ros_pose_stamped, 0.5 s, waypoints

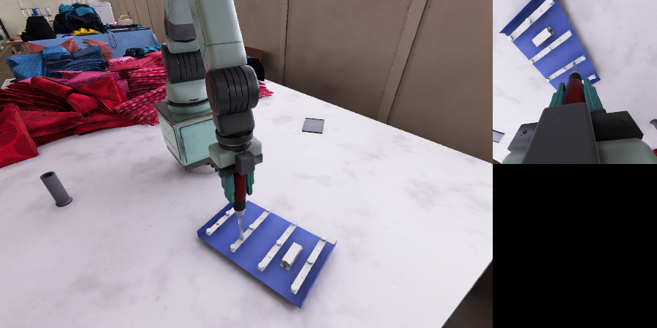R 425 -109 197, 0 0 -100, -5 -100 0, 35. Camera 772 -308 553, -69 44 -58, 56 83 -3
pose: {position: {x: 0.4252, y: -0.1093, z: 0.1972}, orientation: {x: -1.000, y: 0.026, z: -0.001, w: 0.001}}
gripper: {position: 0.0346}

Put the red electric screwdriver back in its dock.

pose: {position: {x: 0.4150, y: -0.1228, z: 0.2519}, orientation: {x: -1.000, y: 0.027, z: -0.001, w: 0.000}}
gripper: {position: 0.0245}
